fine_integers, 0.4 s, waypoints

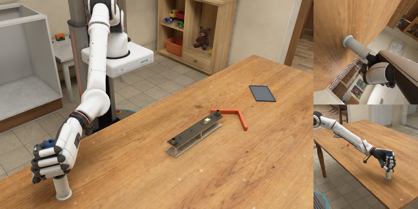R 601 -722 131, -34 -93 -17, 93 -30 -21, 0, tips 49 92 145, 29 58 91, 8 55 93, -13 49 88, -29 46 85. Base. Camera 1249 -845 717, -59 59 -55, 70 72 1
60114,-72173,13054,15183,13353,-14900,0,4920,9162,14519,2913,5843,9063,751,5463,9348,-1341,4865,8805,-2942,4619,8490,0,0,0

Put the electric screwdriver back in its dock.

60098,-72068,12803,15233,13396,-14834,0,4875,9257,14452,2935,6628,8445,696,6458,8339,-1486,5723,7578,-3115,5429,6993,1,3,0
